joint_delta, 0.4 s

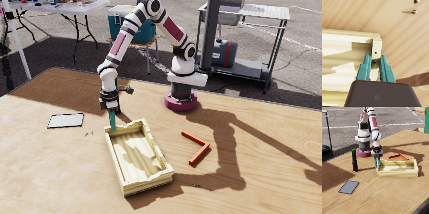R joints 30 39 103 -12 44 10, 354 -204 62, 1 -1 -100, -78 -63 0, 13. Camera 1044 201 688, -79 -23 -56, -29 96 2

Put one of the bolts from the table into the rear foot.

R500501504504490502511
